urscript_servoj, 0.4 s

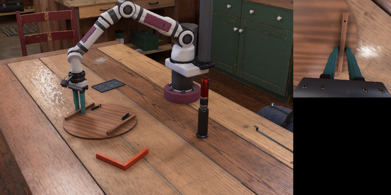R joints 10 55 79 -14 53 131, 478 -82 782, 0 1 -100, 43 -90 0, 23. Camera 964 1347 1509, -45 -79 -41, -86 50 -2
servoj([0.1713, 0.9544, 1.3868, -0.2406, 0.9265, 2.2786])
rq_move(182)

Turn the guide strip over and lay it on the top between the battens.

servoj([0.1651, 0.9113, 1.3874, -0.2558, 0.9767, 2.2619])
rq_move(147)
